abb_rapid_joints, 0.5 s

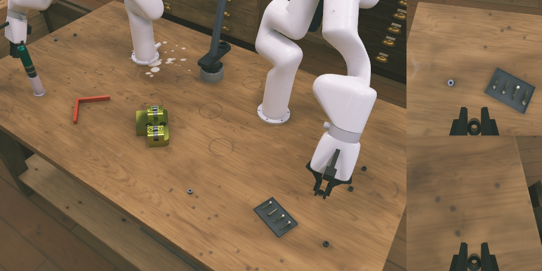R joints -6 33 -51 119 73 43 -98, 428 -748 69, 42 -5 -91, -13 -99 -1, 15. L joints 20 -12 -64 142 9 24 -45, 421 636 168, 42 6 -91, 13 -99 -1, 15. Camera 1063 693 947, -57 -39 -72, -57 82 1
T_ROB_R: MoveAbsJ [-6.0,33.2,-50.6,118.6,73.0,42.9,-98.3], vmax, fine, tool0;
T_ROB_R: g_MoveTo 15.1;
T_ROB_L: MoveAbsJ [20.4,-12.5,-64.2,141.7,8.7,23.9,-45.1], vmax, fine, tool0;
T_ROB_L: g_MoveTo 15.1;

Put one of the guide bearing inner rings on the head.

T_ROB_R: MoveAbsJ [-6.0,33.2,-50.6,118.5,72.9,42.9,-98.2], vmax, fine, tool0;
T_ROB_R: g_MoveTo 8.1;
T_ROB_L: MoveAbsJ [8.6,-19.6,-37.5,148.2,-5.7,24.4,-18.2], vmax, fine, tool0;
T_ROB_L: g_MoveTo 8.3;
